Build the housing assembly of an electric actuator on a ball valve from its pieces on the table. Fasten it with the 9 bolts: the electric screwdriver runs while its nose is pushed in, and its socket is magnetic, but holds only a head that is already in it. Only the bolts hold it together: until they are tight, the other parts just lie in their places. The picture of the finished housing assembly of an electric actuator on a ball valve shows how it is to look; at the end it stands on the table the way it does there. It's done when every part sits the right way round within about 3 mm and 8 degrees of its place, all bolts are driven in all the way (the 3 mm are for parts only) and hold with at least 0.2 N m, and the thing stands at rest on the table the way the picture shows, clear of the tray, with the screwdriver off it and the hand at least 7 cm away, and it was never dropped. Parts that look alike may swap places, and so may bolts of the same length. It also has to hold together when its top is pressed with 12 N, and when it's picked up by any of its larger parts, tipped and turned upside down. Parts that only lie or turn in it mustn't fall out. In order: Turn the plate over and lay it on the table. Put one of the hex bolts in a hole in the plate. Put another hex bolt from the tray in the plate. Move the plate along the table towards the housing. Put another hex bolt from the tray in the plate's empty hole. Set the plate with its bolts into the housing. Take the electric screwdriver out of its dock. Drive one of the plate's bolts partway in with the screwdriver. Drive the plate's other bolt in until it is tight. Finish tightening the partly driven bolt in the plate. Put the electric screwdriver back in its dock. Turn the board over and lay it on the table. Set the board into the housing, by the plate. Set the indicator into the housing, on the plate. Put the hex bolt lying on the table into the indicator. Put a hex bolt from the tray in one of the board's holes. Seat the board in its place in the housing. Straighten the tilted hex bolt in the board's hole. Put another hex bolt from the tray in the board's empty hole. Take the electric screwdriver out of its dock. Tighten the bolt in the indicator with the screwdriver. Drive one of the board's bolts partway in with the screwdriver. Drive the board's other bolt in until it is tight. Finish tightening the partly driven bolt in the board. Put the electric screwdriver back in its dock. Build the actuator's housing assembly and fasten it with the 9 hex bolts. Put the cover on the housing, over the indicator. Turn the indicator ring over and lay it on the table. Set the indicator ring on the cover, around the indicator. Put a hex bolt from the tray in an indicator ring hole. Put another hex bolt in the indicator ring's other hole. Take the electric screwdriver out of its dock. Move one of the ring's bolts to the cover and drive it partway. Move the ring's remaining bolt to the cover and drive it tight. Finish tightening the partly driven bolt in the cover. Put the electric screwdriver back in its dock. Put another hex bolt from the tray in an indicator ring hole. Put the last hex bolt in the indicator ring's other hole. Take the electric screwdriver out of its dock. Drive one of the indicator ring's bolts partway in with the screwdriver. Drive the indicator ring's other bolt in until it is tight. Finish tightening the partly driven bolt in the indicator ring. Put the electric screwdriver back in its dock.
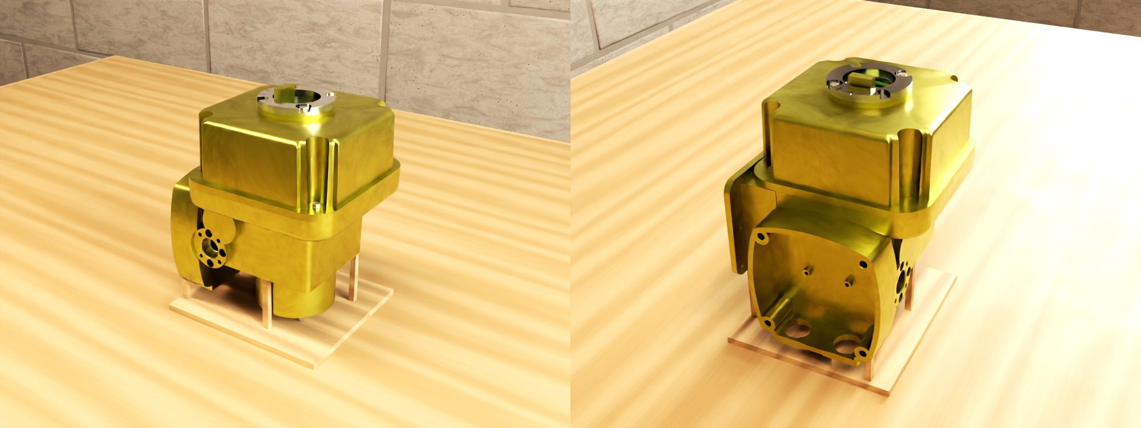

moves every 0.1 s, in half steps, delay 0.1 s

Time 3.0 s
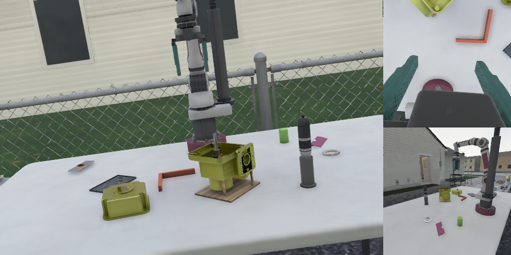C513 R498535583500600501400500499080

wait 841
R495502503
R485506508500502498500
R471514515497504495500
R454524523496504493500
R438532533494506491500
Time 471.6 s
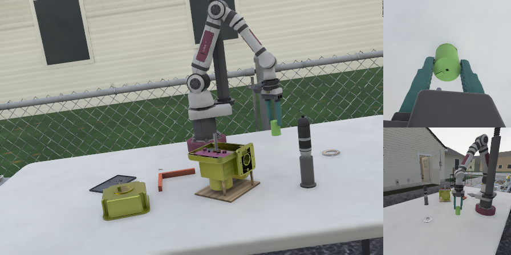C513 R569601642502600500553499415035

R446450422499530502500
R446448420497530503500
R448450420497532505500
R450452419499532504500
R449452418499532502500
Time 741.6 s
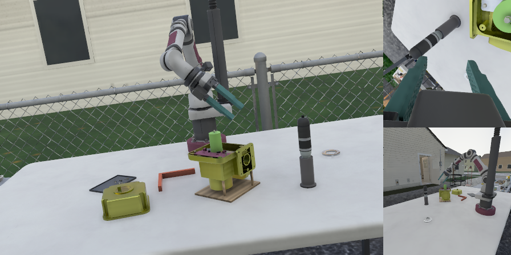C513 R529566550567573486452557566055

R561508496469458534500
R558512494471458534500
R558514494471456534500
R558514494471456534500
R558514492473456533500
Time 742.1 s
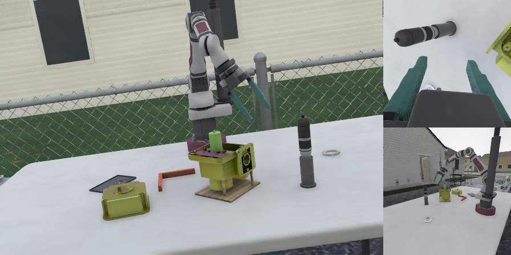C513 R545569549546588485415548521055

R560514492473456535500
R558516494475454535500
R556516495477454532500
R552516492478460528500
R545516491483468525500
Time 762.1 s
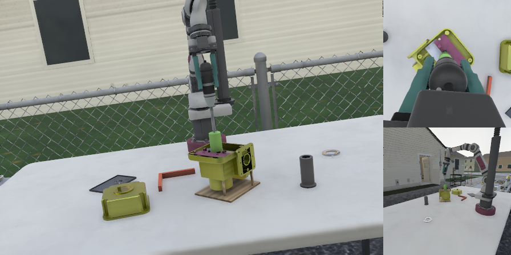C513 R508544546502595470400500496036

R498504499
R498504500500500502500
R500504500
R500506500
hold
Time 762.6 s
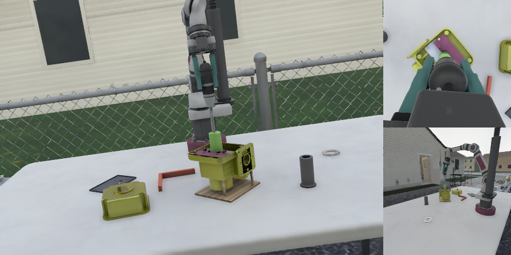C513 R508544546501595470400500495036

R502506500
hold
hold
hold
R500506498
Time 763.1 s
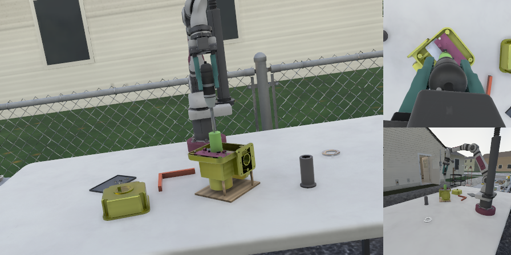C513 R508544546502595470400500495036

hold
R501504498
hold
hold
hold
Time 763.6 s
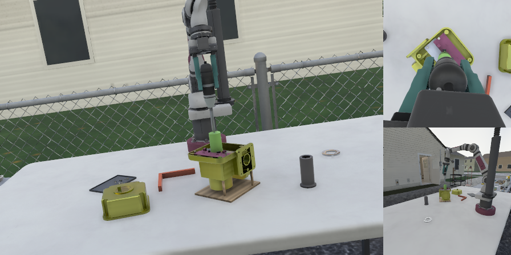C513 R508545546501596471400500495036

R503504497
R505506495
hold
R503506495
hold
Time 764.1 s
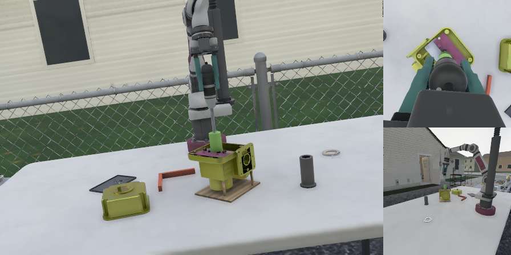C513 R508545545500596471400499496036

R501506498
R501506498
hold
hold
R503506495
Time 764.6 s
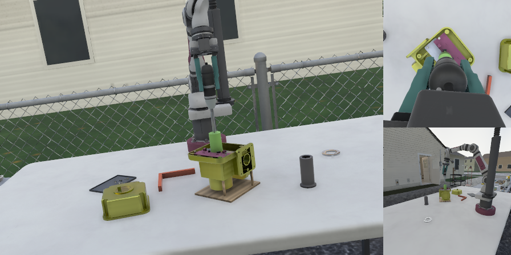C513 R508546545500596471400499495036

hold
R501506496
R501506498
R501506498
hold
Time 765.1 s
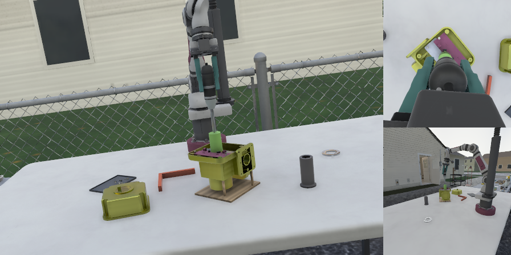C513 R508546545500596471400499495036

R503506495
hold
hold
R501506498
hold
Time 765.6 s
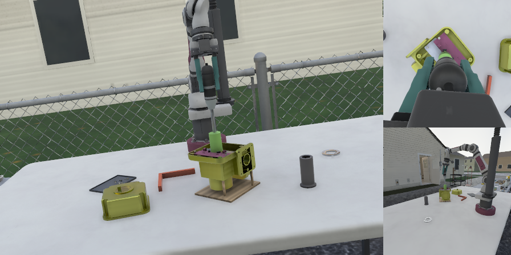C513 R508546545500596472400499495036

R501506496
hold
hold
hold
R503508495
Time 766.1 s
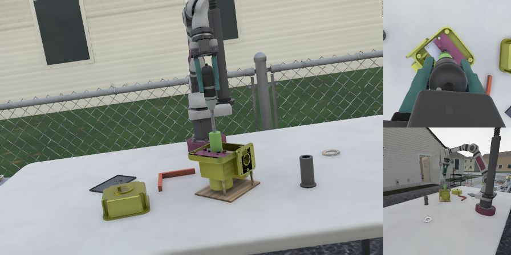C513 R508546545500596471400499495036

hold
hold
R501504498
R501506498
hold
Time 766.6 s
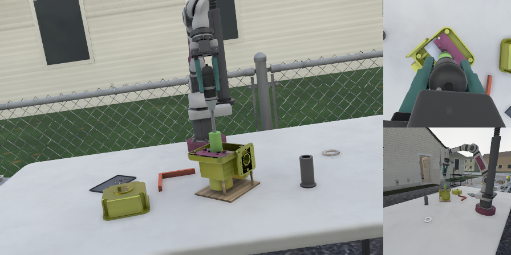C513 R508546546500596471400499495036

hold
hold
hold
R501506498
hold
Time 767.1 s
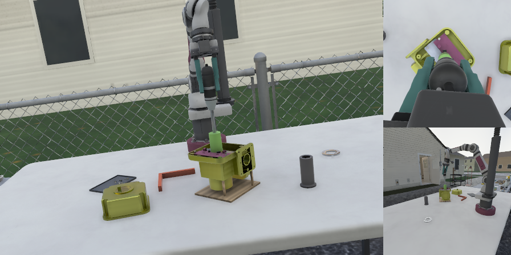C513 R508547545500596471400499495036

hold
hold
hold
R501508498
hold
hold
hold
R501506498
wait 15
R501504498
R502502500
R502496500497500497500
R500490500
